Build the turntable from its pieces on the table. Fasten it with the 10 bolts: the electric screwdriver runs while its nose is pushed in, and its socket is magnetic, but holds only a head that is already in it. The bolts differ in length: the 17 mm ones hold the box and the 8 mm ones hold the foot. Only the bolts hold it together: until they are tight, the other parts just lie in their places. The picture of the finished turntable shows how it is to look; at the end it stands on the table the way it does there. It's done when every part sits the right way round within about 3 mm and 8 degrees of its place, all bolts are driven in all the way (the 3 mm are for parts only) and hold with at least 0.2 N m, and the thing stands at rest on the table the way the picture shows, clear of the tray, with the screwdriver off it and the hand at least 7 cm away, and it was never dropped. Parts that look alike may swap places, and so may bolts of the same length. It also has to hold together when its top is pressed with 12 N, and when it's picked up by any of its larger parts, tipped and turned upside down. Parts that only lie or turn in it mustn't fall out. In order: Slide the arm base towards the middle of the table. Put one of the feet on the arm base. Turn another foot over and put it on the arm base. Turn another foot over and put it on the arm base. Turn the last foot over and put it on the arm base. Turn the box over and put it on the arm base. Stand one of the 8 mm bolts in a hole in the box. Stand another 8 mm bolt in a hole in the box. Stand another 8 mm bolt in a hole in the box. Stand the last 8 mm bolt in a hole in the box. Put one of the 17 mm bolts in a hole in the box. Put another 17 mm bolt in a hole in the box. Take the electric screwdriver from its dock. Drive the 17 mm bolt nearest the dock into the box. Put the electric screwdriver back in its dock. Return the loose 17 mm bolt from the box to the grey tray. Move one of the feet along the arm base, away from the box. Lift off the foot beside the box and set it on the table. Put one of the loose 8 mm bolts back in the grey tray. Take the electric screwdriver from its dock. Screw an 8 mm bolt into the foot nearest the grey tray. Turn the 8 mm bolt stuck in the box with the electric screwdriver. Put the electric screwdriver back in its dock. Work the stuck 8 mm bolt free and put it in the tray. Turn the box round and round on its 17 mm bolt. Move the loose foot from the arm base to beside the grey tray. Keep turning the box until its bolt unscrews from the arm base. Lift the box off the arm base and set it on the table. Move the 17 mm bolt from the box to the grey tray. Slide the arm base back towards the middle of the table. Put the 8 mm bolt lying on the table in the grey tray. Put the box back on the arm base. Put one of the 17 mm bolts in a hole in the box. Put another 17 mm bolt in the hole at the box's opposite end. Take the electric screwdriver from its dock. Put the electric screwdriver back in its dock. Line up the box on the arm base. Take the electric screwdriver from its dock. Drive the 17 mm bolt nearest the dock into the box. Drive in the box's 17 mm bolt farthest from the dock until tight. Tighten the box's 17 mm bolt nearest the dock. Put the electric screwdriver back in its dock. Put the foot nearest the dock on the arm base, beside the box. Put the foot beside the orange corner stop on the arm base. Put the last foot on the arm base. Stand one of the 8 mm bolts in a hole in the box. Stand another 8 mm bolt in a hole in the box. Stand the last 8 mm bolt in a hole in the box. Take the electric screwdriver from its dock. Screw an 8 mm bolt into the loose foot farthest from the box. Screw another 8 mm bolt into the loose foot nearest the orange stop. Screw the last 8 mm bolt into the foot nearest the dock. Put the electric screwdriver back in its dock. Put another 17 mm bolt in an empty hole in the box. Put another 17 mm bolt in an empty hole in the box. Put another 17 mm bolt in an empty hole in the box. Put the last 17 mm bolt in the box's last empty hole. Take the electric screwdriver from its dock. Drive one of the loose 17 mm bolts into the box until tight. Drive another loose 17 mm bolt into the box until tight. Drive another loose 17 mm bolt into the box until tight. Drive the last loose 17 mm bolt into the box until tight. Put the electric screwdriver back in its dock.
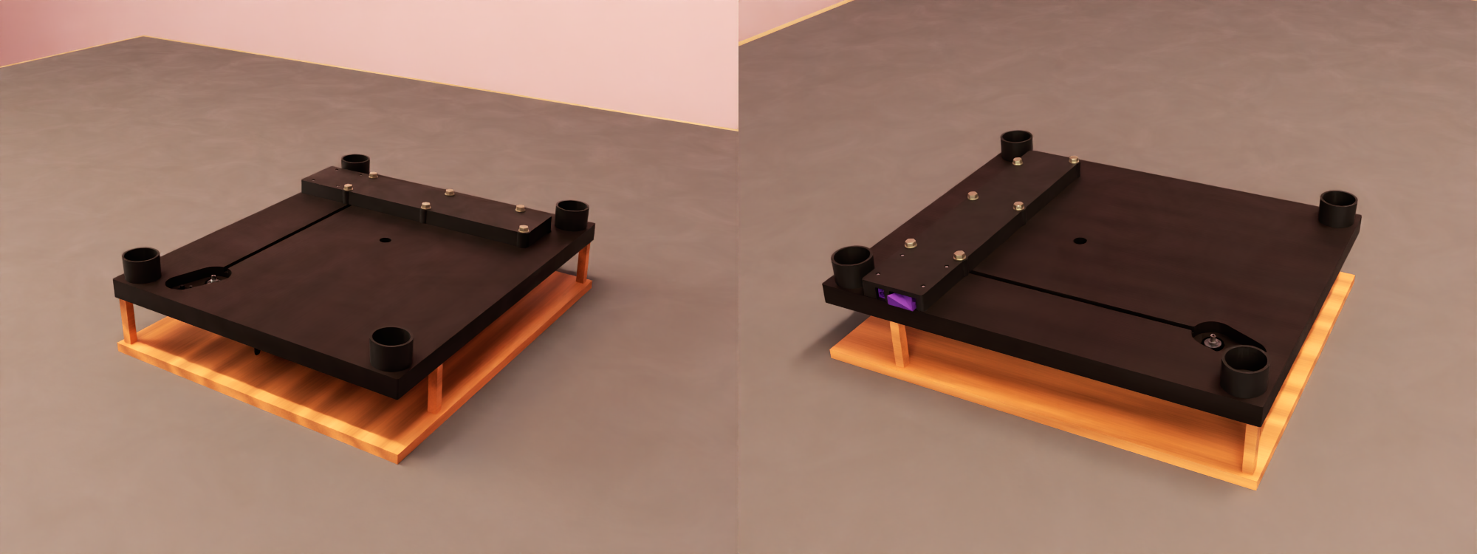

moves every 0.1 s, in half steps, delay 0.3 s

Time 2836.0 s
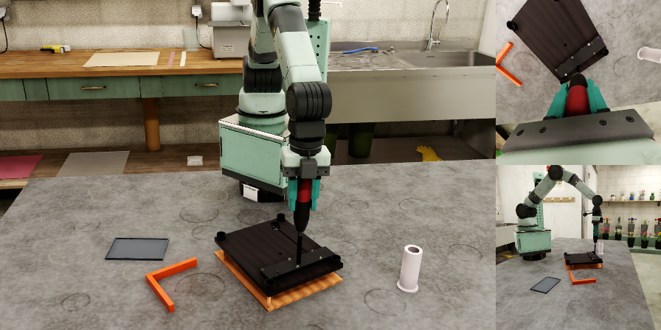C524 R534626474499600501600501509034e520522541

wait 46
R500494500
R500488500
R494482497
R477478488
R459480477500502500500
R444490470499504498500
R448504472497504499500
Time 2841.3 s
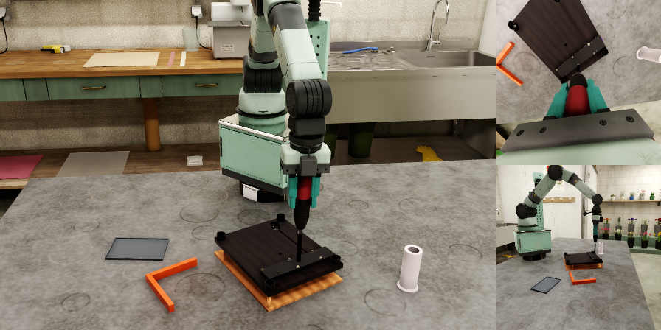C524 R533624474499600501600501509034e519522541

R464514481
R485518490
R494510497
hold
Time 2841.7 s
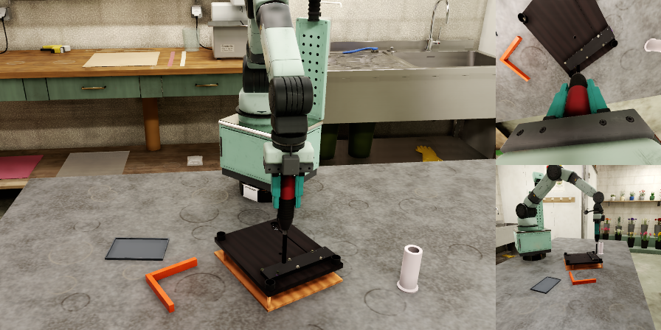C524 R523623468500600500600500507034e514524539

hold
hold
hold
hold
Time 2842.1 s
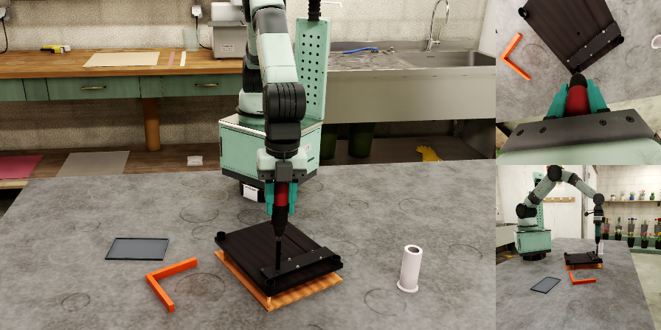C524 R522625467500600499600500507034e514525538

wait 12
R499498498502500499500
R496498497
R496502497
R497506499
R500508500
R500508500
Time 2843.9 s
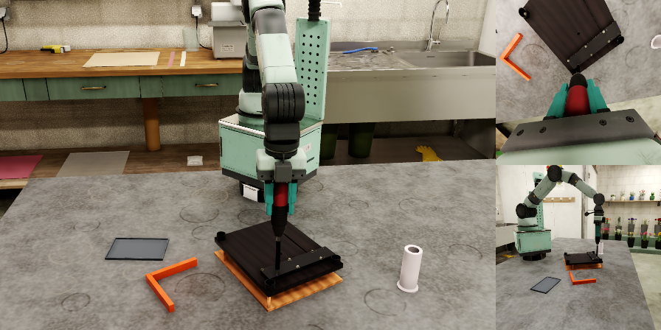C524 R522625467500600500600500507034e513526538

hold
hold
hold
hold
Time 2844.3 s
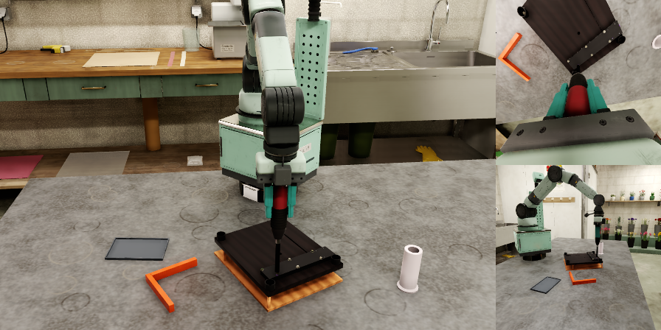C524 R522626467500600500600500507034e513526537

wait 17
R498502501
hold
R499506503
R499510503
